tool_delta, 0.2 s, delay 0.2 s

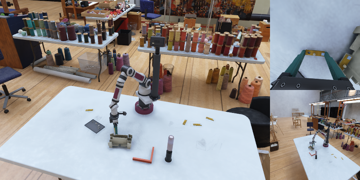R -158 1161 1181, 0 100 1, 24 1 -97, 68. Camera 1174, 0 55 84, 100 0 0

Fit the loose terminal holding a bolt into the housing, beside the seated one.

R499500498499500500490
